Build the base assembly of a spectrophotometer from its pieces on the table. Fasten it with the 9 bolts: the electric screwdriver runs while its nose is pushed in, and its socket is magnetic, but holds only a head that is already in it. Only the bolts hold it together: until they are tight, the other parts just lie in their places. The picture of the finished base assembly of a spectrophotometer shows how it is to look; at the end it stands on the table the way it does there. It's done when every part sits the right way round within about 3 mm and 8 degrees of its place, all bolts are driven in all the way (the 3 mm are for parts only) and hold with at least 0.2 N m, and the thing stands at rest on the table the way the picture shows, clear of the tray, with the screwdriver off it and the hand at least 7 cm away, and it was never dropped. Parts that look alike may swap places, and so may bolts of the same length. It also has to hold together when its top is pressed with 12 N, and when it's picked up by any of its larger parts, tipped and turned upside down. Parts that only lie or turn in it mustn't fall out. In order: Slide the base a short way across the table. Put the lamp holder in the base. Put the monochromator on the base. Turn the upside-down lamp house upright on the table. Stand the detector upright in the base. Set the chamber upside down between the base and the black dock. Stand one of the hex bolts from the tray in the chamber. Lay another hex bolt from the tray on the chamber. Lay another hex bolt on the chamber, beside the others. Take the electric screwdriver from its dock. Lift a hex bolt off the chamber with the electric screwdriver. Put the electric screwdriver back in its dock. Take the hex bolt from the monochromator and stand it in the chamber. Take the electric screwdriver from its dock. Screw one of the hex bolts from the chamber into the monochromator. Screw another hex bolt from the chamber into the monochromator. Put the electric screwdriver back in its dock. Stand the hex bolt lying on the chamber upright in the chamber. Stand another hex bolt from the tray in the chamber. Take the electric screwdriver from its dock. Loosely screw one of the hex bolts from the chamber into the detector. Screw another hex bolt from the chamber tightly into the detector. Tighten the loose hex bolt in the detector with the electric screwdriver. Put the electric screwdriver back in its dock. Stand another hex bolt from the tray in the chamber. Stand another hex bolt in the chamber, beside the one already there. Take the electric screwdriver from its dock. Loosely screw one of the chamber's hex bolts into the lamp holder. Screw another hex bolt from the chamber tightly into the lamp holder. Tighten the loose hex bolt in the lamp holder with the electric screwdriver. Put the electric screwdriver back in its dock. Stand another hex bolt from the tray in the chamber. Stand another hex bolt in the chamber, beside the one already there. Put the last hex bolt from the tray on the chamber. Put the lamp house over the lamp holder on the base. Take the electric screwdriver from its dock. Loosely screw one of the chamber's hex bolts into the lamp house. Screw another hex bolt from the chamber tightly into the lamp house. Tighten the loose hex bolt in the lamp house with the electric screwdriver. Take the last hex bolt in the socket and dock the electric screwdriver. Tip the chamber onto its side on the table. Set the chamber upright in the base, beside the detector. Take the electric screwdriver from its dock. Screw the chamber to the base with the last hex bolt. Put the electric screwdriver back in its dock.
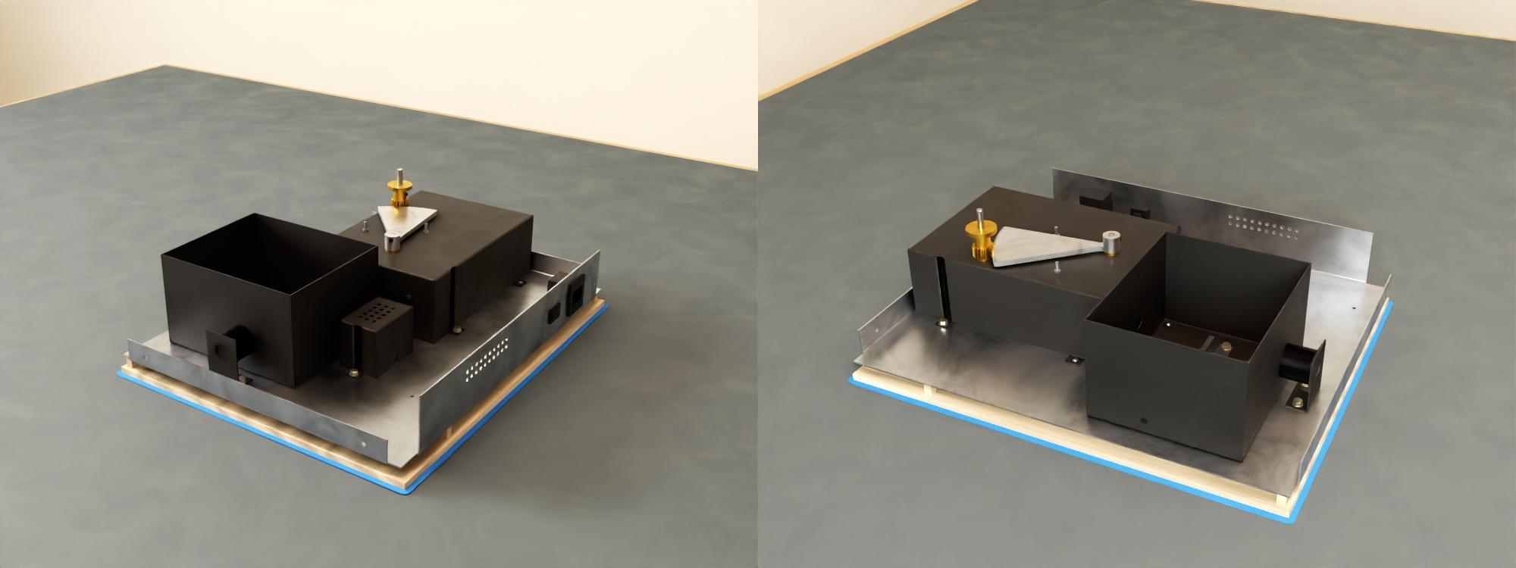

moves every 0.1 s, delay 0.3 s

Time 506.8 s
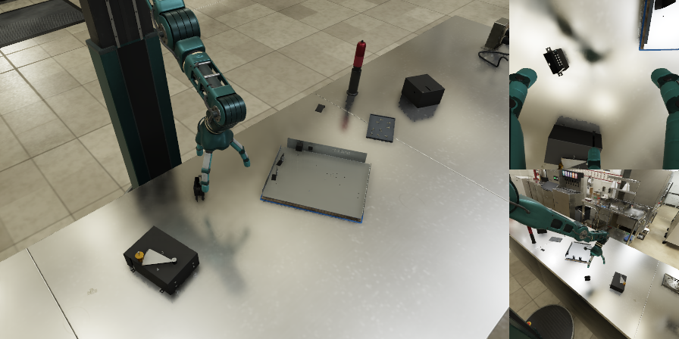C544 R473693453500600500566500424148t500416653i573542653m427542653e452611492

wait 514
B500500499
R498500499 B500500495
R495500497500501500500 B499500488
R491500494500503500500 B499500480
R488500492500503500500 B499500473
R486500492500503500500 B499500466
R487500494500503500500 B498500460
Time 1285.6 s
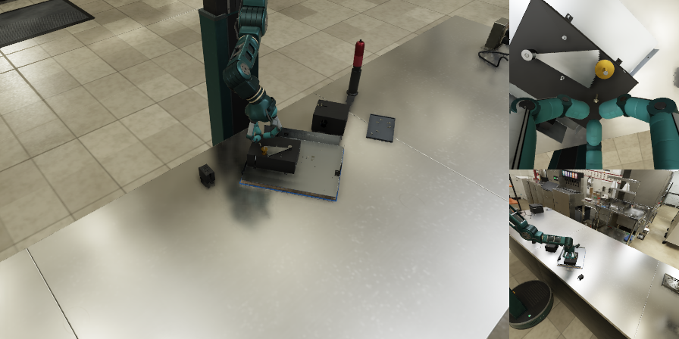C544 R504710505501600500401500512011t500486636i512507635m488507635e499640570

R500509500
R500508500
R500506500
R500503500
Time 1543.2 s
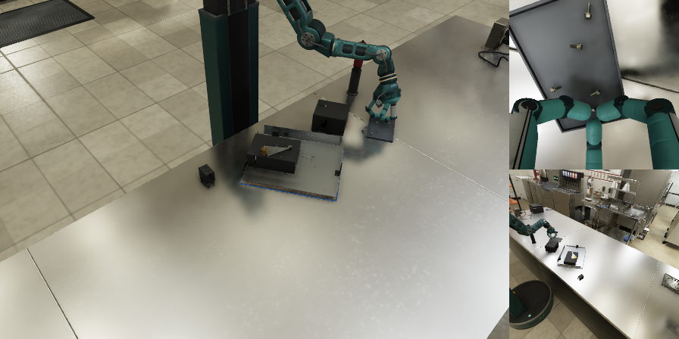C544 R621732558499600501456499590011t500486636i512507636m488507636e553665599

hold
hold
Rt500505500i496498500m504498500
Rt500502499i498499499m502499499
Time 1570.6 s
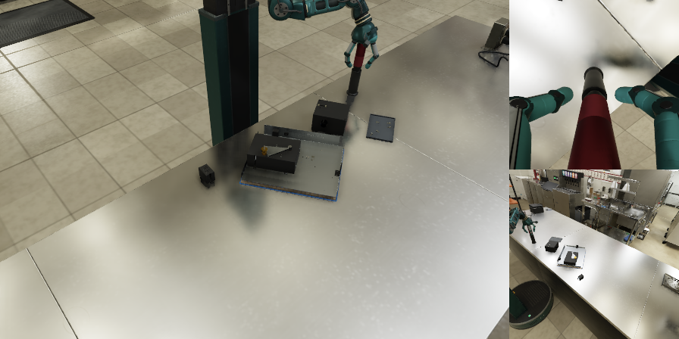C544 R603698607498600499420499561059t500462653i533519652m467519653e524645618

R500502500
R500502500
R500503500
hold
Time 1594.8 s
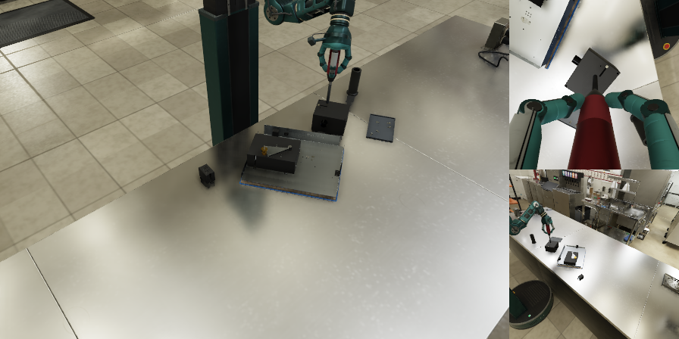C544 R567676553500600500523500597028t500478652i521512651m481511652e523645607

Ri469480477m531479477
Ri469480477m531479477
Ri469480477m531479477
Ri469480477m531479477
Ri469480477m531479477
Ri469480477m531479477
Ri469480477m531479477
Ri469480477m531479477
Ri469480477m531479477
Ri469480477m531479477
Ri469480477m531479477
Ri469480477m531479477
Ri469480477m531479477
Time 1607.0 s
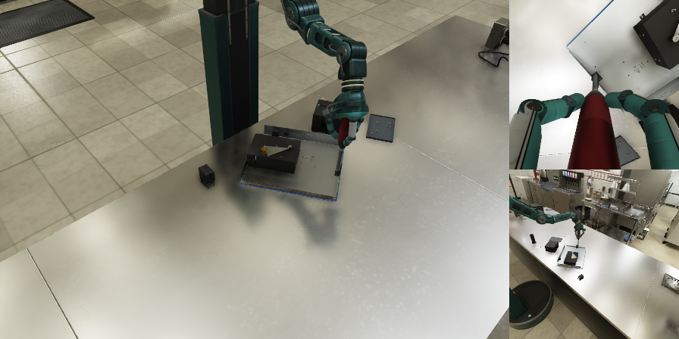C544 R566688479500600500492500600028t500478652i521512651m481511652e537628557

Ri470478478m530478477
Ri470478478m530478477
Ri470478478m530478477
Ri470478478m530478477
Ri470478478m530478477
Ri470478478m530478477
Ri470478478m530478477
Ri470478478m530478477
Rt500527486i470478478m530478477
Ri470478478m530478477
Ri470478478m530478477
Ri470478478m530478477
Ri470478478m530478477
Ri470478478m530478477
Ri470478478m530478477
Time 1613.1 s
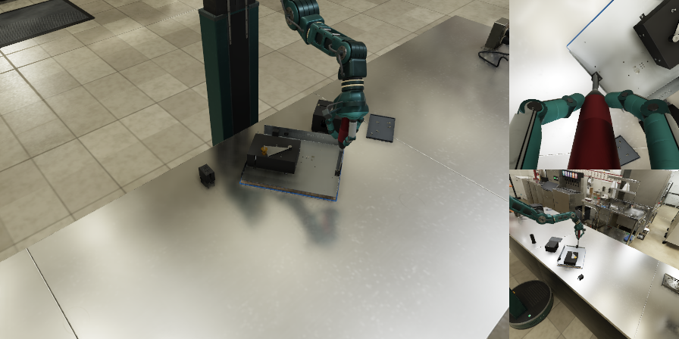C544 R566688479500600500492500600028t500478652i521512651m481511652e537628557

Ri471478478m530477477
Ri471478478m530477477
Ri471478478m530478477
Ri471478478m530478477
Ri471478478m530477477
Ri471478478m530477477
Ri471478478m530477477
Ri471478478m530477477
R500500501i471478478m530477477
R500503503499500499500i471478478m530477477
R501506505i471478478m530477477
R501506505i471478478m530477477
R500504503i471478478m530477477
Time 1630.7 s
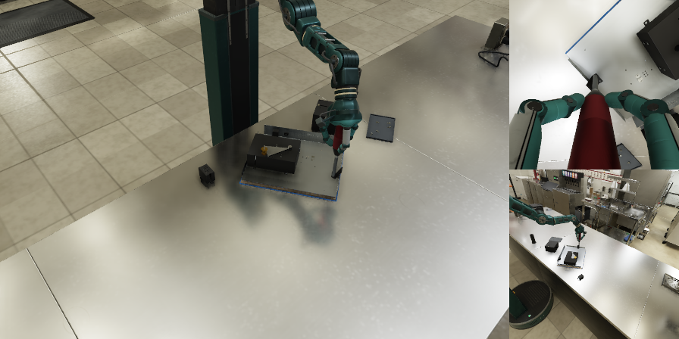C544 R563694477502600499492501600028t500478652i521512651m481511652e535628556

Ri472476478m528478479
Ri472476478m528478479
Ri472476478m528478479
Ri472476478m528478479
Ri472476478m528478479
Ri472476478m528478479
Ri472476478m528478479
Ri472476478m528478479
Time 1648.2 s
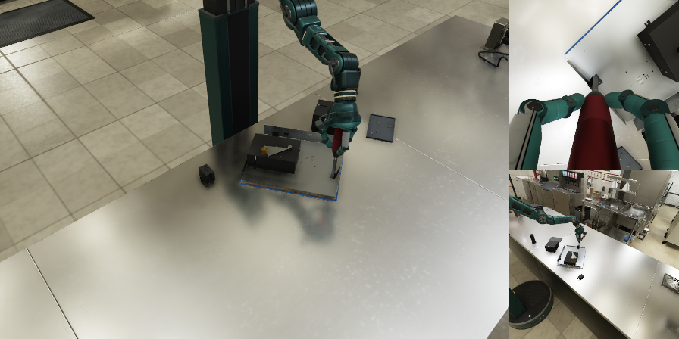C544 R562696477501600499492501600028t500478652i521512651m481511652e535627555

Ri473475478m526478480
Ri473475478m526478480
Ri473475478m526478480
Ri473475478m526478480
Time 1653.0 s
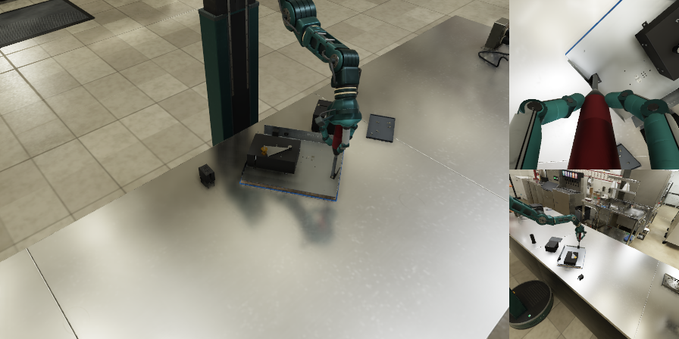C544 R562690477501600499492501600028t500478652i521512651m481511652e534628556

R498481536501497500500i473475478m526478480
R498491548501497501500i473475478m526478480
R498495551501497501500t500528484i473475478m526478480
R498495551501496501500i473475479m526478481
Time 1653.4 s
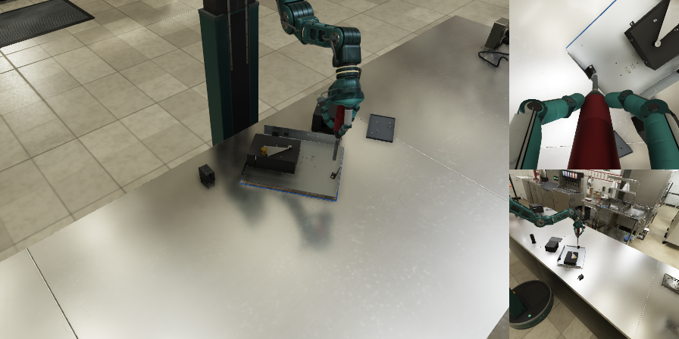C544 R562679486501600499490501599028t500478652i521512651m481511652e533636563

R497495551501496501500t500527485i473475479m526478481
R497495550501496500500i473475479m526478481
R497495550501496500500i473475479m526478481
R497495550501496500500t500528484i473475478m526478480
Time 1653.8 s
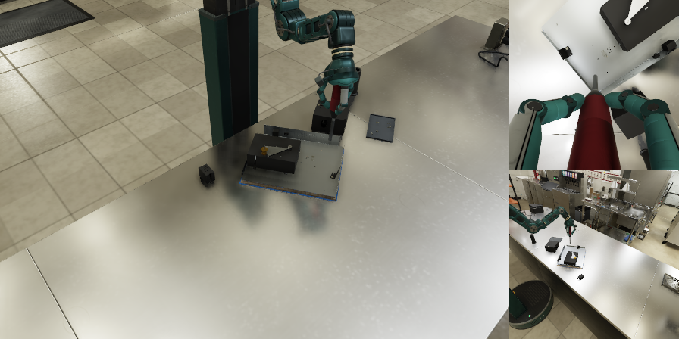C544 R562676508500600499485501599028t500478652i521512651m481511652e530647578

R497495550501497501500i473475478m526478480
R498496550501497501500t500527485i473475479m526478481
R498497550501496500500i473475479m526478481
R497499548501496500500i473475479m526478481
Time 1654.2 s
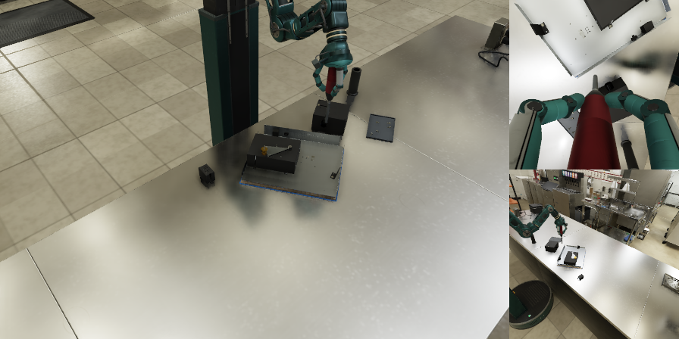C544 R561674529500600499479501598028t500478652i521512651m481511652e526654592

R497501546501496500500t500528484i473475478m526478480
R498502540501497500500i473475478m526478480
R498502530501498500500t500527485i473475479m526478481
R499501519i473475479m526478481
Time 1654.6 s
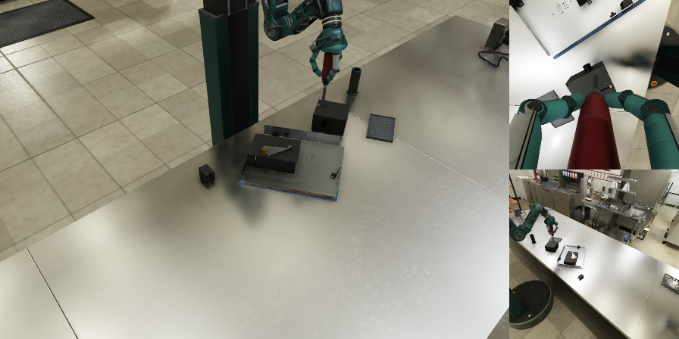C544 R561674550500600499474501596028t500478652i521512651m481511652e521658605

R500501509501499500500i473475479m526478481
Rt500528484i473475478m526478480
Ri473475478m526478480
Rt500527485i473475479m526478481
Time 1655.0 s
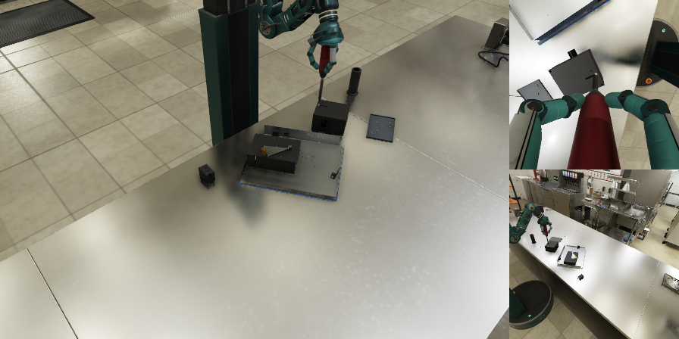C544 R560675559500600499472501596028t500478652i521512651m481511652e517660610

Ri473475479m526478481
Ri473475479m526478481
Rt500528484i473475478m526478480
Ri473475478m526478480
Rt500527485i473475479m526478481
Ri473475479m526478481
Ri473475479m526478481
Ri473475479m526478481
Rt500528484i473475478m526478480
Ri473475478m526478480
Rt500527485i473475479m526478481
Ri473475479m526478481
Ri473475479m526478481
Ri473475479m526478481
Ri473475479m526478481
Ri473475479m526478481
Ri473475479m526478481
Ri473475479m526478481
Ri473475479m526478481
Ri473475479m526478481
Ri473475479m526478481
Ri473475479m526478481
Ri473475479m526478481
Ri473475479m526478481
Ri473475479m526478481
Ri473475479m526478481
Ri473475479m526478481
Ri473475479m526478481
Ri473475479m526478481
Ri473475479m526478481
Ri473475479m526478481
R500505500i473475479m526478481
R500511501i473475479m526478481
R499513501i473475479m526478481
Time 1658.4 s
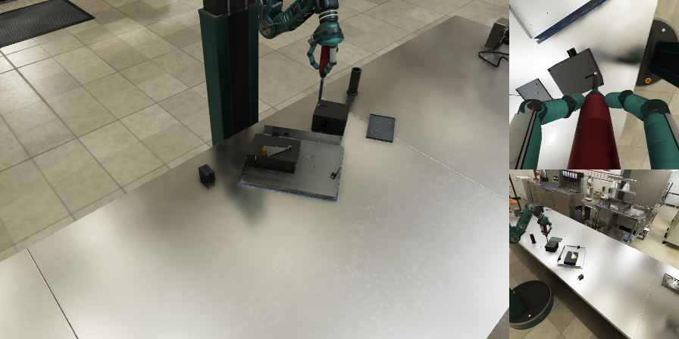C544 R560675559500600500471500596028t500478652i521512651m481511652e517660610

R499510501i473475479m526478481
R499505500i473475479m526478481
Ri473475479m526478481
R500499500i473475479m526478481
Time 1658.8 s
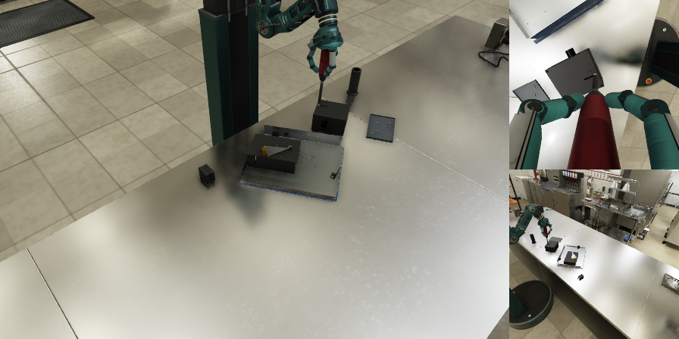C544 R560680559500600500471500596028t500478652i521512651m481511652e514660612

Ri473475479m526478481
Ri473475479m526478481
Ri473475479m526478481
Ri473475479m526478481
Ri473475479m526478481
R501499500i473475479m526478481
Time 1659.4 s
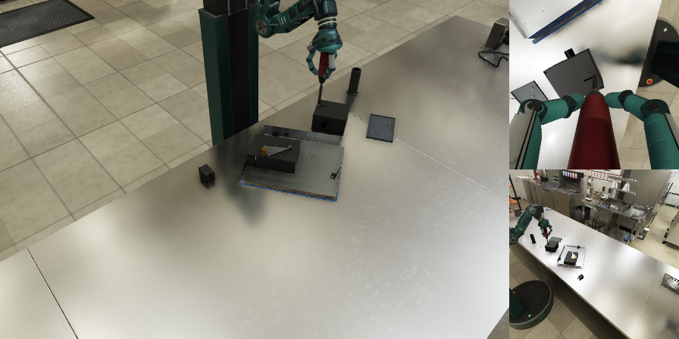C544 R560681559500600500471500596028t500478652i521512651m481511652e514660613

Ri473475479m526478481
Ri473475479m526478481
Ri473475479m526478481
Ri473475479m526478481
Ri473475479m526478481
Ri473475479m526478481
Ri473475479m526478481
Ri473475479m526478481
R500500500i473475479m526478481
R500501500i473475479m526478481
R500502500i473475479m526478481
R500502500i473475479m526478481
Ri473475479m526478481
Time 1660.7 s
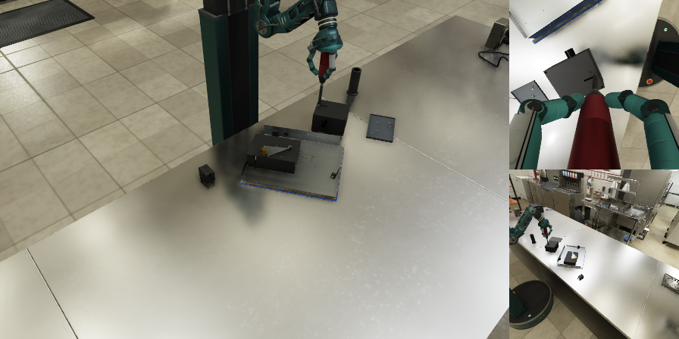C544 R561681559500600500471501596028t500478652i521512651m481511652e514660613

Ri473475479m526478481
Ri473475479m526478481
Ri473475479m526478481
Ri473475479m526478481
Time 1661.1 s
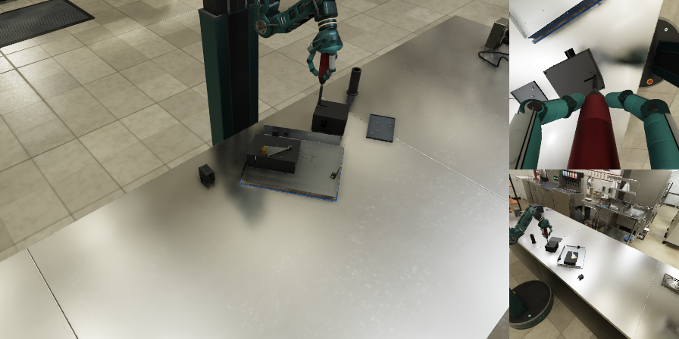C544 R561681559501600500471501596028t500478652i521512651m481511652e514660613

Ri473475479m526478481
Ri473475479m526478481
Ri473475479m526478481
Ri473475479m526478481
Ri473475479m526478481
R498501501i473475479m526478481
R497501501i474475479m525478481
R496501501i474475479m526478481
R496500501i474475479m526478481
R497500501i474475479m526478481
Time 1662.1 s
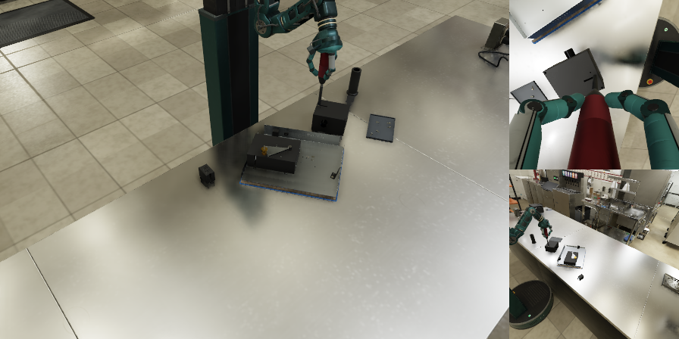C544 R560682559501600499471501596028t500478652i521512651m481511652e513660613

Ri474475479m526478481
Ri474475479m526478481
Ri474475479m526478481
Ri474475479m525478481
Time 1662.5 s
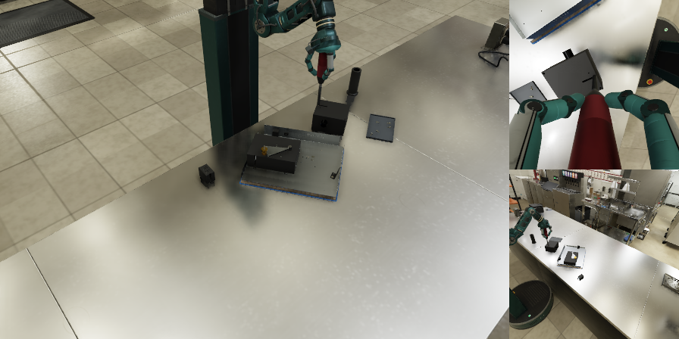C544 R559681559501600499471501596028t500478652i520512651m481511652e513660614

Ri474475479m525478481
Ri474475479m525478481
Ri474475479m526478481
Ri474475479m525478481
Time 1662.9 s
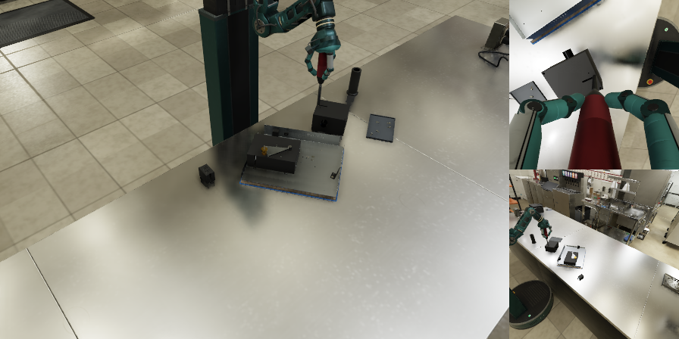C544 R559681559501600499471501596028t500478652i520512651m481511652e512660614

Ri474475479m525478481
Ri474475479m525478481
Ri474475479m525478481
Ri474475479m525478481
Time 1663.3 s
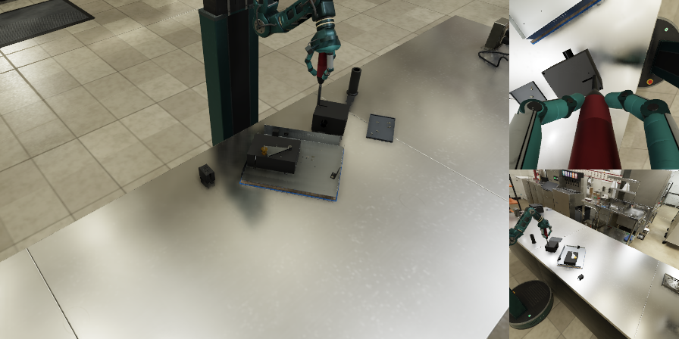C544 R559681559501600499471501596028t500478652i520512651m481511652e512660614

Ri474475479m525478481
Ri474475479m525478481
Ri474475479m525478481
Ri474475479m525478481
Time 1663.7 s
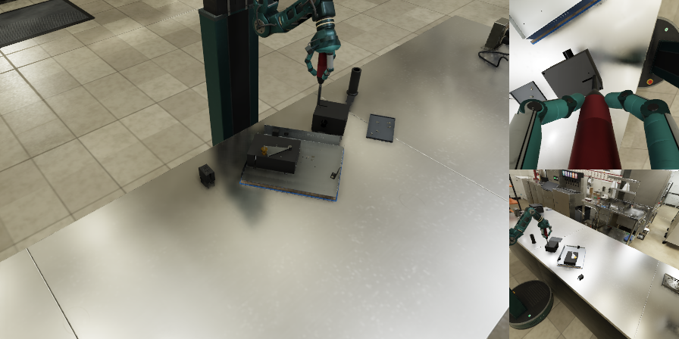C544 R559681559501600499471501596028t500478652i520512651m481511652e512660614

R499501500i474475479m525478481
R499503500i474475479m525478481
R499504500i474475479m525478481
Rt500526486i474475479m525478481
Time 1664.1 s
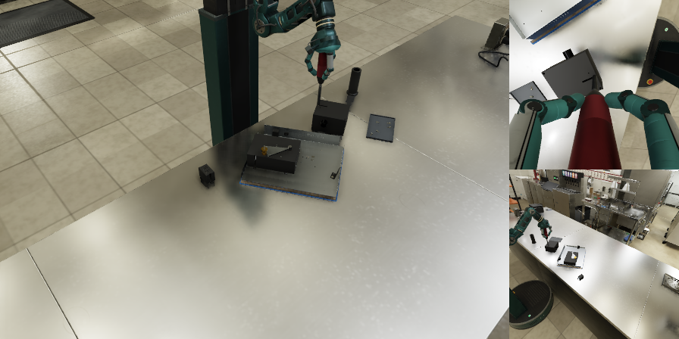C544 R559682559501600499471501596028t500478652i520512651m481511652e512660614

Ri474475479m525478481
Ri474475479m525478481
R499502500t500527485i474475479m525478481
Ri474475479m525478481
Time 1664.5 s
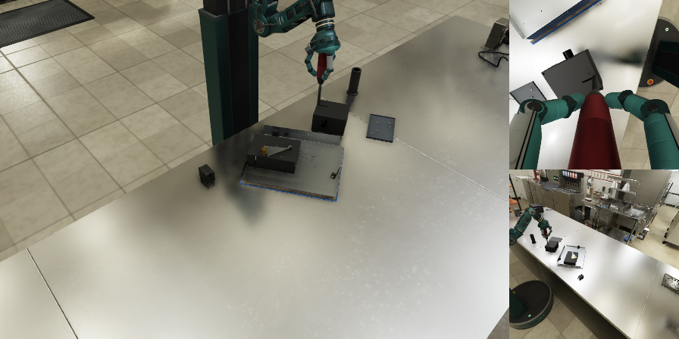C544 R559682559501600499471501596028t500478652i520512651m481511652e512660614

Ri474475479m525478481
Rt500526486i474475479m525478481
R500501500i474475479m525478481
R502500499t500527485i474475479m525478481
R504499499i474475479m525478481
R504498499i474475479m525478481
R503497499i474475479m525478481
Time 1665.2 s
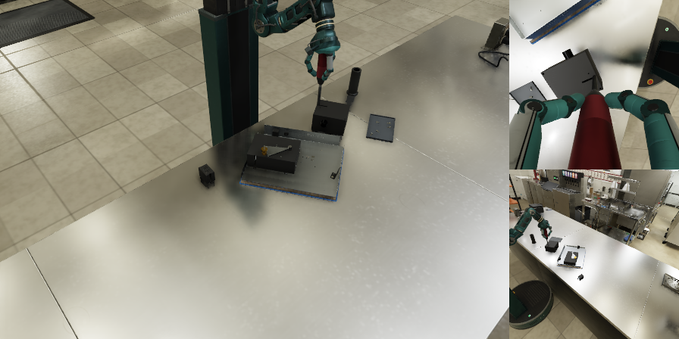C544 R559682559501600499471501596028t500478652i520512651m481511652e512660614

R502494499t500528484i474475479m525478481
R500490500i474475479m525478481
R498488501i474475479m525478481
R495488502t500527485i474475479m525478481
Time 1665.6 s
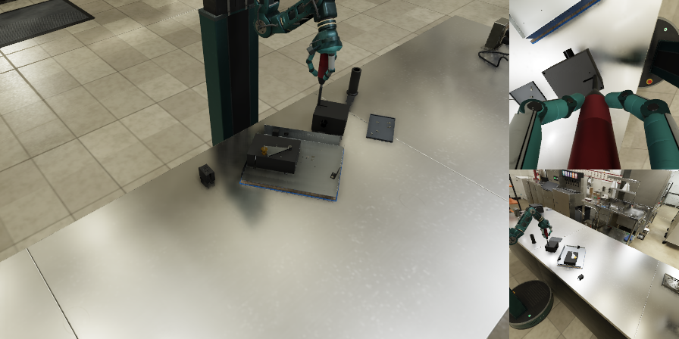C544 R560682559500600500471500596028t500478652i521512651m481511652e514660613

R490487503i474475479m525478481
R488488503i474475479m525478481
R493493502t500528484i474475479m525478481
Ri474475479m525478481
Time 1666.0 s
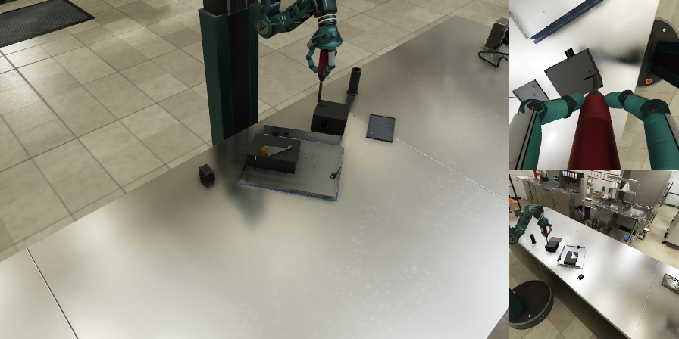C544 R559677560501600500471501596028t500478652i521512651m481511652e515660612

Ri474475479m525478481
R500499500t500527485i474475479m525478481
Ri474475479m525478481
Ri474475479m525478481
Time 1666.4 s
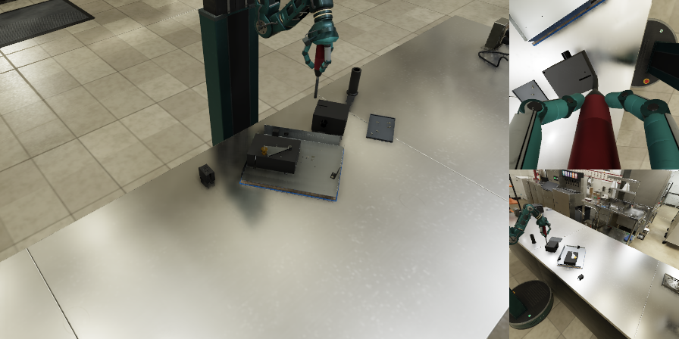C544 R556675560501600500471501596028t500478652i521512651m481511652e514660612

Ri474475479m525478481
Ri474475479m525478481
Ri474475479m525478481
Ri474475479m525478481
Ri474475479m525478481
Ri474475479m525478481
Ri474475479m525478481
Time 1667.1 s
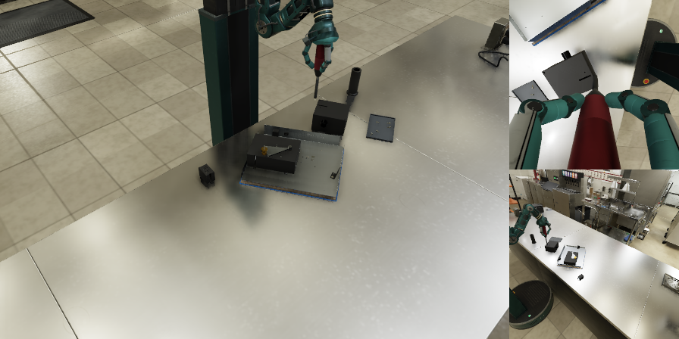C544 R556675560500600500471500596028t500478652i521512651m481511652e514660612

Ri474475479m525478481
Ri474475479m525478481
Ri474475479m525478481
Ri474475479m525478481
Ri474475479m525478481
Ri474475479m525478481
Ri474475479m525478481
Ri474475479m525478481
Ri474475479m525478481
Ri474475479m525478481
Ri474475479m525478481
Ri474475479m525478481
Ri474475479m525478481
Ri474475479m525478481
Ri474475479m525478481
Ri474475479m525478481
Ri474475479m525478481
Ri474475479m525478481
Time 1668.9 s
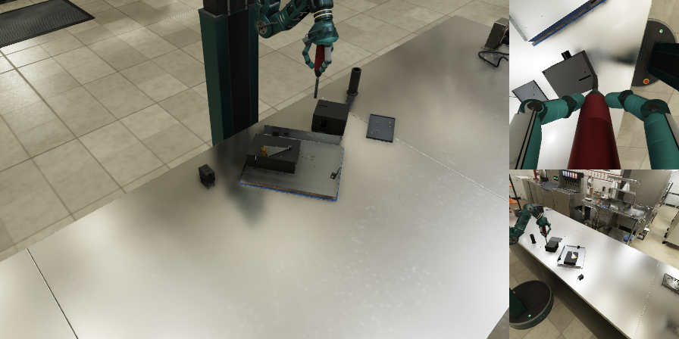C544 R556675560500600500471500596028t500478652i521512651m481511652e514660612

Ri474475479m525478481
Ri474475479m525478481
Ri474475479m525478481
Ri474475479m525478481
Ri474475479m525478481
Ri474474479m525478481
Ri474474479m525478481
Ri474474479m525478481
Ri474474479m525478481
Ri474474479m525478481
Ri474474479m525478481
Ri474474479m525478481
Ri474474479m525478481
Ri474474479m525478481
Ri474474479m525478481
Ri474474479m525478481
Ri474474479m525478481
Ri474474479m525478481
Ri474474479m525478481
Ri474474479m525478481
Ri474474479m525478481
Ri474474479m525478481
Ri474474479m525478481
Ri474474479m525478481
Ri474474479m525478481
Ri474474479m525478481
Ri474474479m525478481
Ri474474479m525478481
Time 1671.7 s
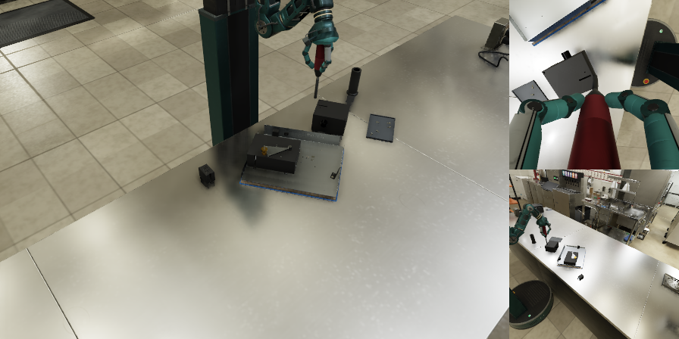C544 R556675560500600500471500596028t500478652i521512651m481511652e514660612

Ri474474479m525478481
Ri474474479m525478481
Ri474474479m525478481
Ri474474479m525478481
Ri474474479m525478481
Ri474474479m525478481
Ri474474479m525478481
Ri474474479m525478481
R500498496i474474479m525478481
R502497487500502500500i474474479m525478481
R503496475500504500500i474474479m525478481
R505495463500506500500i474474479m525478481
R506495455500507500500i474474479m525478481
R507496451500508500500t500528484i474474479m525478481
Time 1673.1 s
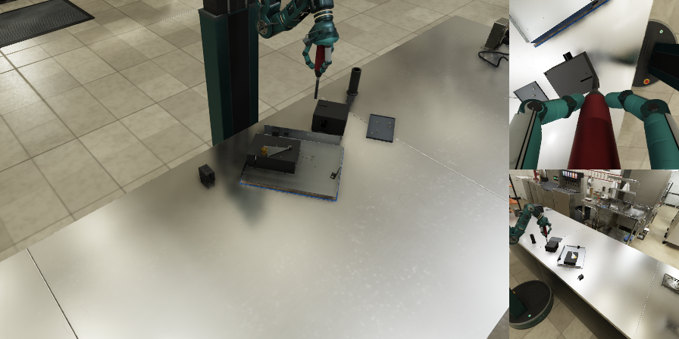C544 R557674557500600500473500596028t500478652i521512651m481511652e517659608

R506497450499508500500i474474479m525478481
R506497450499508500500i474474479m525478481
R506497450499508500500t500527485i474474479m525478481
R507498449499508500500i474474479m525478481
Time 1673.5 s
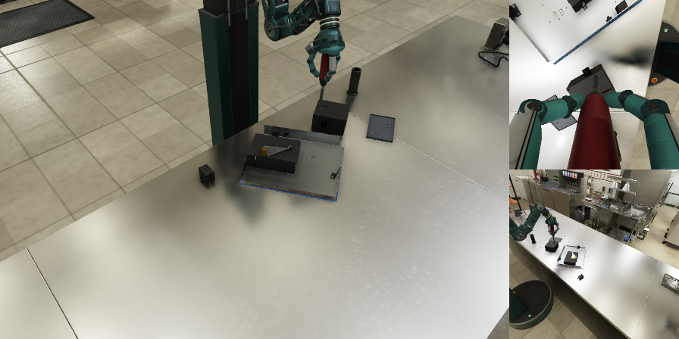C544 R559673537500600501484499599028t500478652i521512651m481511652e525655594

R507498449499508500500i474474479m525478481
R508498449499508500500i474474479m525478481
R507498448499508500500t500528484i474474479m525478481
R506499448499508500500i474474479m525478481
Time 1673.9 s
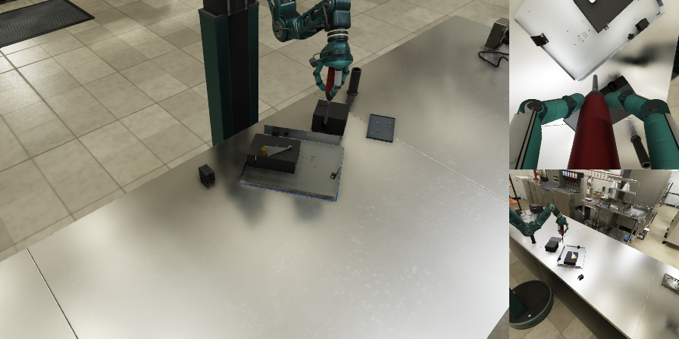C544 R561673515500600501495499600028t500478652i521512651m481511652e531648579

R505502451499507499500i474474479m525478481
R506509457498506499500t500527485i474474479m525478481
R505515467498505500500i474474479m525478481
R503519484i474474479m525478481
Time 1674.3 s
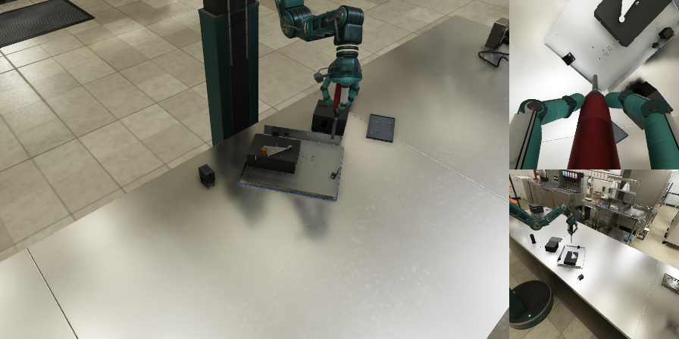C544 R563673493500600501507499600028t500478652i521512651m481511652e536635564

R501519496i474474479m525478481
R500517501499500499500t500528484i474474479m525478481
R500514501i474474479m525478481
R500513501i474474479m525478481
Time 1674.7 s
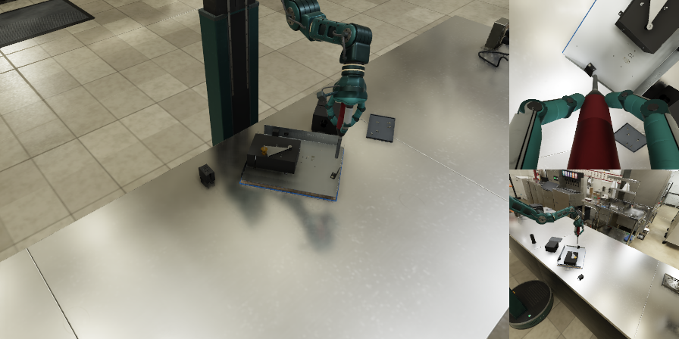C544 R564681481500600500513500599028t500478652i520512651m481511652e538628558

R500510501t500527485i474474479m525478481
R500505500i474474479m525478481
Ri474474479m525478481
Rt500528484i474474479m525478481
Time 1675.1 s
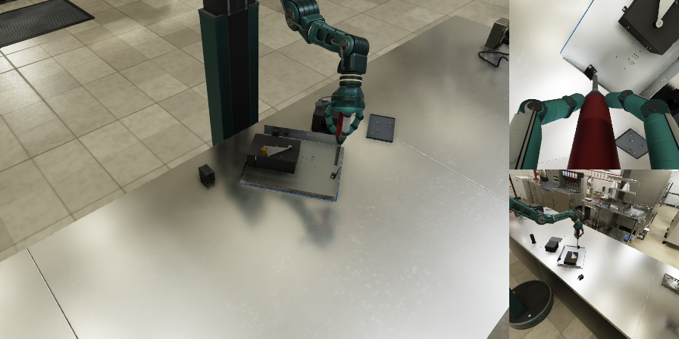C544 R564687481500600500513500599028t500478652i521512651m481511652e537629558

Ri474474479m525478481
R500498501i474474479m525478481
Rt500527485i474474479m525478481
Ri474474479m525478481
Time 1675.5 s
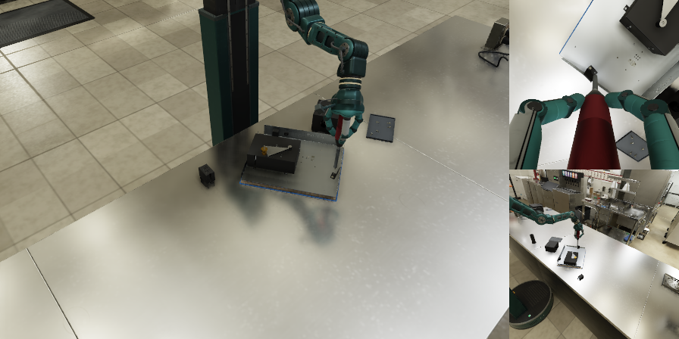C544 R564688481500600500513500599028t500478652i521512651m481511652e537629558

Ri474474479m525478481
Rt500528484i474474479m525478481
Ri474474479m525478481
Ri474474479m525478481
Rt500527485i474474479m525478481
Ri474474479m525478481
Ri474474479m525478481
Rt500528484i474474479m525478481
Ri474474479m525478481
Ri474474479m525478481
Rt500527485i474474479m525478481
Ri474474479m525478481
Ri474474479m525478481
Rt500528484i474474479m525478481
Ri474474479m525478481
Ri474474479m525478481
